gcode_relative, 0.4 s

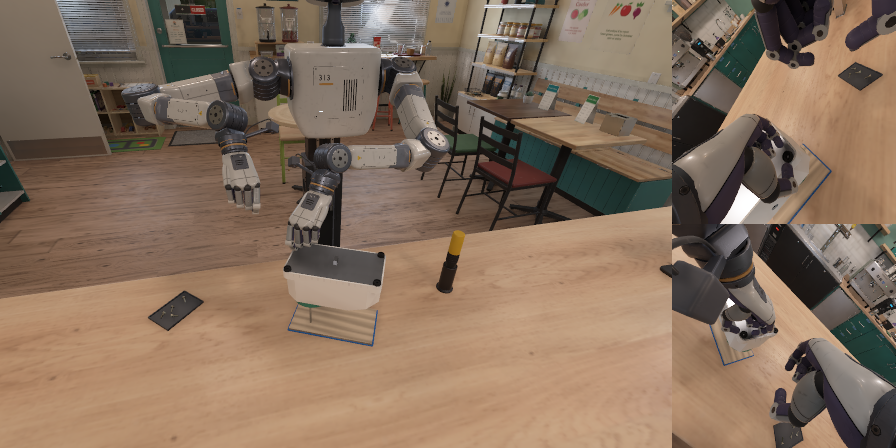R 470 -300 270, 1 -1 -100, 99 17 1, 17, tips 17 24 106, 17 69 108, 7 43 74, -10 40 66, -21 39 59. L 539 -189 196, 0 -1 -100, -71 71 0, 15, tips 17 -26 107, 17 -68 108, 6 -43 74, -10 -40 66, -22 -39 60. Base. Camera 1192 -284 687, -81 22 -55, 25 97 2

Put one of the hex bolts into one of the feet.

T1 G91 G1 X-0.3 Y-18.8 Z-20.8 A0.0 B0.0 C7.6 S8.4
T1 M100 (thumb) 0.0 2.5 0.0
T1 M100 (index) 0.2 -4.4 0.1
T2 G91 G1 X0.3 Y0.7 Z10.1 A0.0 B0.0 C0.0 S14.5
T2 M100 (thumb) -0.5 -1.0 -1.0
